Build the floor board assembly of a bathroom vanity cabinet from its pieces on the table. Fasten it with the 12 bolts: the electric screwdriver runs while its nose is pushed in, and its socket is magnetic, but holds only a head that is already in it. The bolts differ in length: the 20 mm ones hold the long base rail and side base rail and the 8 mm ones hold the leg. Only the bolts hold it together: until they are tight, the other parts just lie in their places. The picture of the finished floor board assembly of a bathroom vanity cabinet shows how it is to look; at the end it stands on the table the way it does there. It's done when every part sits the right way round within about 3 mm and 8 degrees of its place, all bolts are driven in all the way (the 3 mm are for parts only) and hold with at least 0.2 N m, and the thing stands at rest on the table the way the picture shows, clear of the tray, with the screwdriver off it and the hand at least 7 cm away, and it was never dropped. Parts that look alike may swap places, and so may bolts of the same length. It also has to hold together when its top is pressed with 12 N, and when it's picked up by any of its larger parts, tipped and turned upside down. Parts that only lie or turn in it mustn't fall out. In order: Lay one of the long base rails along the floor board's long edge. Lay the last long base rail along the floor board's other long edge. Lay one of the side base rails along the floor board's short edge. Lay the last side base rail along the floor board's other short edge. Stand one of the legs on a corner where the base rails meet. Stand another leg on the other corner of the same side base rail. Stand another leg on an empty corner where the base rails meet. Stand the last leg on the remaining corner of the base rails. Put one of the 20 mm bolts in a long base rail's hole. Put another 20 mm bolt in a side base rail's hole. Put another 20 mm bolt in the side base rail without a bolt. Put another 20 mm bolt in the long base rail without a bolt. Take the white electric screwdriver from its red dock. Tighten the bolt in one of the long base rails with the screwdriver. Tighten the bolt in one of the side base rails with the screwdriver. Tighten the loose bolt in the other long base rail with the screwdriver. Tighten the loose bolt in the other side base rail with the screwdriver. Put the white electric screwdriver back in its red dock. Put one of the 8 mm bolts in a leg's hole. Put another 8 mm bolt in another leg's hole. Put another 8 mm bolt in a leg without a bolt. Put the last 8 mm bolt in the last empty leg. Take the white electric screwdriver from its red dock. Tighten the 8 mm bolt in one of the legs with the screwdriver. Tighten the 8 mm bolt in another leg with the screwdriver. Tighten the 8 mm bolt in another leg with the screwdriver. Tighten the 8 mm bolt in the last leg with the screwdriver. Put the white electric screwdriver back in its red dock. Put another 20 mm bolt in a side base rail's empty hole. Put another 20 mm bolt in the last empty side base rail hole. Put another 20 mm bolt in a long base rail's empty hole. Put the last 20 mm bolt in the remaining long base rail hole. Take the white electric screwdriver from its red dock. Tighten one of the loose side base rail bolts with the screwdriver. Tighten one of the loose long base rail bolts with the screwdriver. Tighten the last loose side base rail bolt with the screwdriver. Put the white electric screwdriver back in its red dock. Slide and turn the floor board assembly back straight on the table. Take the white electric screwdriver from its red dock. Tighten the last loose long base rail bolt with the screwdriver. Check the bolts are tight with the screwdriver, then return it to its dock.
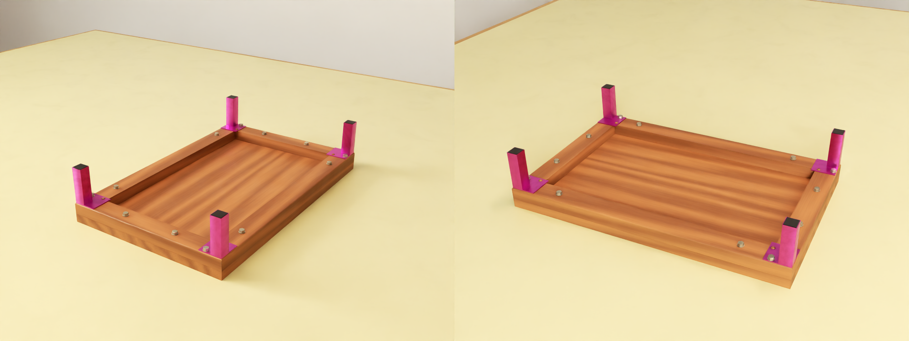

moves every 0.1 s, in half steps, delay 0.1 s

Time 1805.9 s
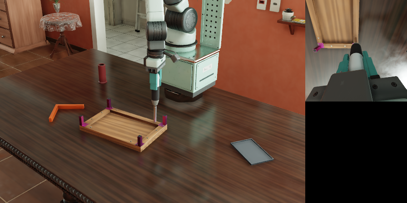C528 R502667584499600500536500593033e500542631

hold
R500508500
hold
R499506502
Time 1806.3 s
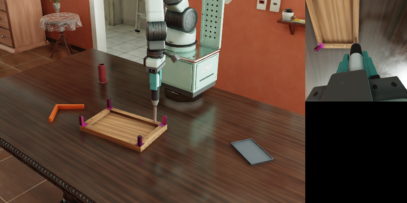C528 R502668584499600500536500593033e500543631

hold
hold
hold
hold
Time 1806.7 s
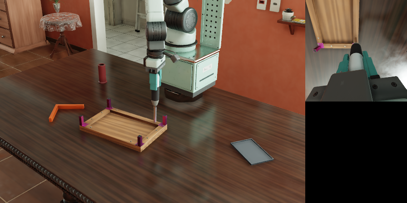C528 R502668584499600500536500593033e500543631

R500506500
R500508500
hold
hold
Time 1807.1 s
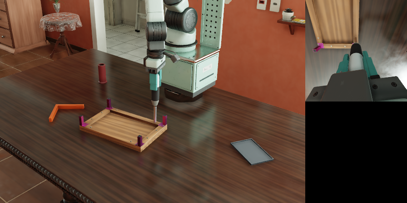C528 R502668584499600500536500593033e500543631

hold
hold
hold
hold
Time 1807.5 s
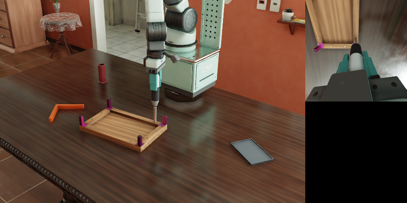C528 R502668584499600500536500593033e500543631

hold
hold
hold
R499508502
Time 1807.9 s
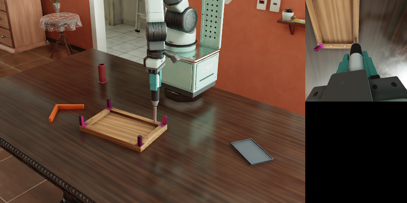C528 R502668584499600500536500593033e500543631

hold
R499506502
hold
hold
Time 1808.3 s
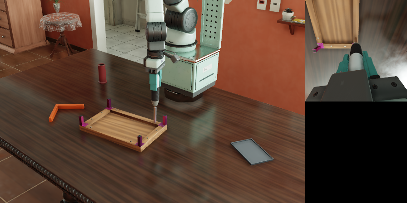C528 R502668584499600500536500593033e500543631

hold
hold
hold
Re657488442
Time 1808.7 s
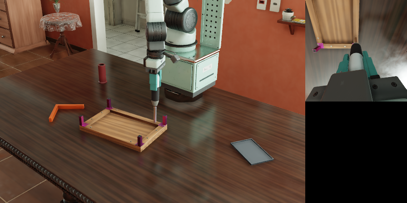C528 R502668584499600500536500593033e500543631

hold
R502502501499496502500
R498492499502492501500
R499456497503490502500
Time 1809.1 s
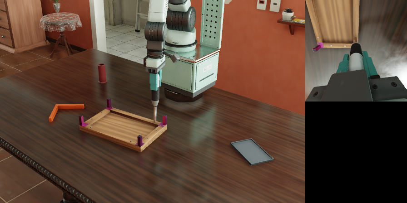C528 R502668585500600498535501594033e516540626

R499420502501492503500
R500416500499494502500
R500446500
R500478500
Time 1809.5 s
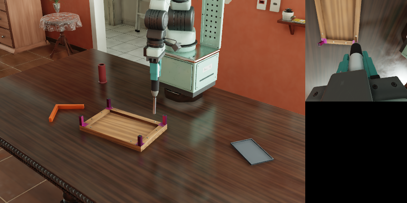C528 R502655585499600500529501596033e522535635

hold
hold
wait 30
R502498497
R508498488
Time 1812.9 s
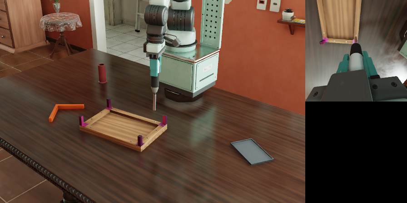C528 R502653585499600500529501596033e523535636

R515500477
R525504466
R531508460499500497500
R529514464
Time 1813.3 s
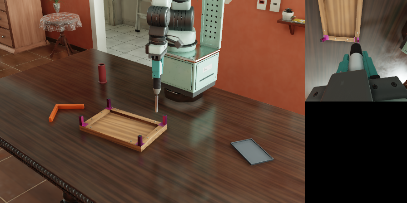C528 R505653580499600500529500596033e523536633

R522522474
R512530489
R507534500
R502532504
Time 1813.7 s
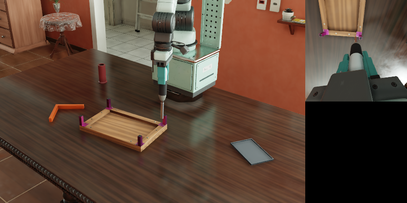C528 R509658575500600500529501596033e524539627

R501526503
R502516501
R502510501
hold
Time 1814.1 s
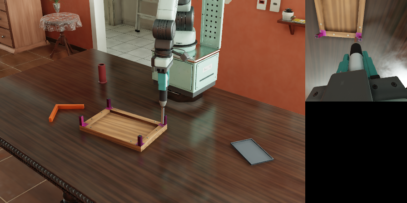C528 R510664575500600499529500596033e523541623

hold
hold
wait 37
R502498501
R503498502
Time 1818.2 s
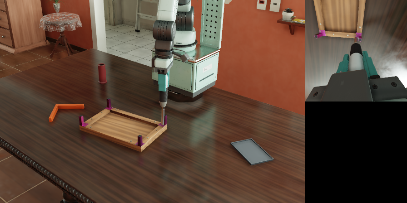C528 R510665575500600499529501596033e523541623

R505498503
R505500503
R504498505499500502500
R504498505
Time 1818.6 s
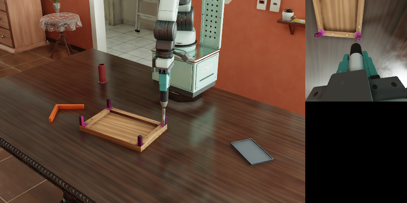C528 R511665576500600499529501596033e524541623

hold
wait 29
R500502500
R500504500
R500506500
